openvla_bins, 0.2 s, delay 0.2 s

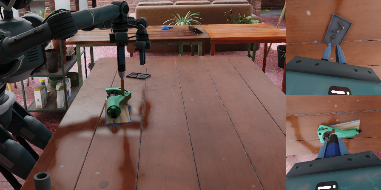R -87 -145 1524, 3 94 34, 15 33 -93, 31. L 0 -176 1985, 3 94 34, 30 -33 89, 16. Base. Camera 591, -2 -94 -34

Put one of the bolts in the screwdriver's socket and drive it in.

128 129 128 128 128 128 0 128 128 128 128 128 128 37 128 128 128
